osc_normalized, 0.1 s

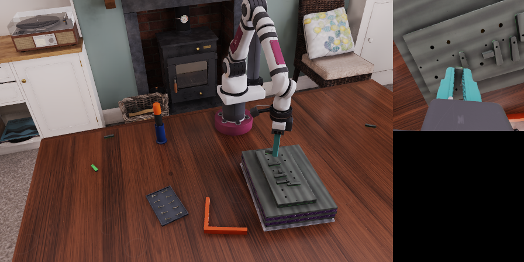R 375 15 897, 0 -1 -100, 87 -50 1, 11. Camera 1127 -416 1604, -79 17 -59, 25 97 -5

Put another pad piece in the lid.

[-0.043, 0.067, -0.022, -0.005, 0.002, 0.156, 0.77]
